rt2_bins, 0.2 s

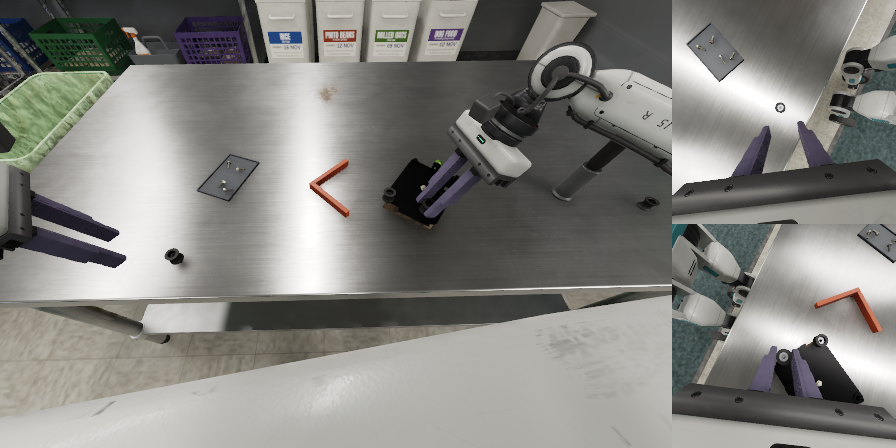R 417 -247 90, -3 39 -92, 100 8 0, 27. L 402 326 117, 11 -23 -97, -90 -44 0, 50. Camera 140 -12 482, 55 -9 -83, -17 -99 0

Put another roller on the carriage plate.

0 127 113 124 129 129 133 222 128 128 128 128 128 128 155
